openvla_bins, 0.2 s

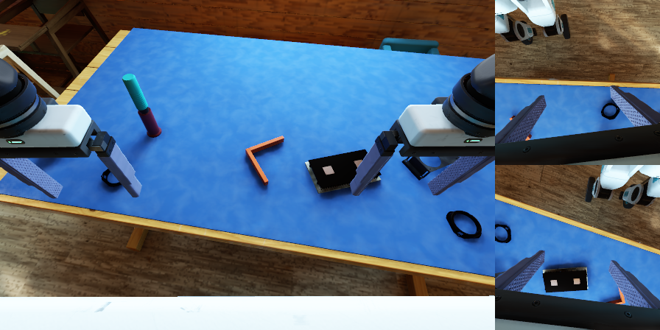R 258 37 413, 0 56 83, -100 0 0, 128. L -262 40 409, 0 57 82, -100 1 -1, 128. Base. Head 0 56. Camera 605, 0 -56 -83

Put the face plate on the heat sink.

128 128 127 128 128 128 255 128 128 128 129 128 129 255 167 128 128 128 128
